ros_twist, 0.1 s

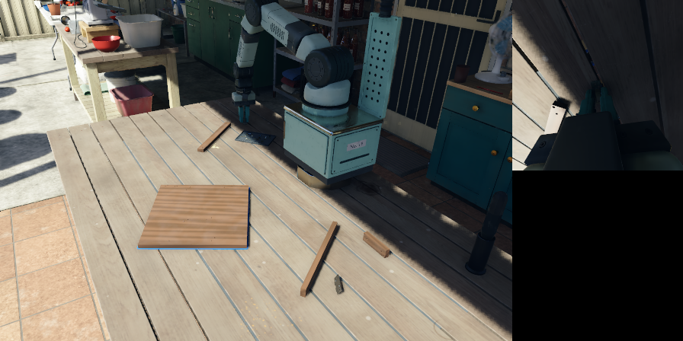R 21 -559 17, 0 1 -100, -97 24 0, 14. Camera 830 963 729, -43 -75 -49, -87 50 0

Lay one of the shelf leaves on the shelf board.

twist: {linear: {x: 0.000, y: 0.000, z: 0.000}, angular: {x: 0.00, y: 0.00, z: 0.00}}
gripper: {position: 0.000}
